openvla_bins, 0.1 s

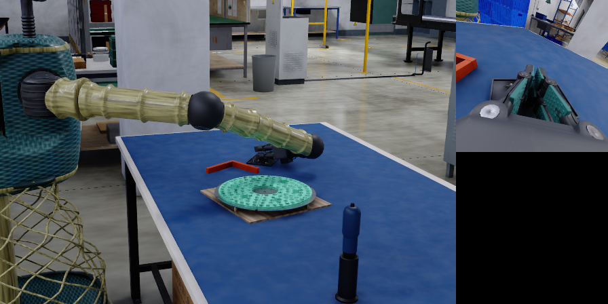R 123 0 2233, -73 8 68, 66 -21 73, 6. Base. Camera 646, 0 -96 -27

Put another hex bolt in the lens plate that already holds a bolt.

128 127 127 128 128 128 10 128 128 128
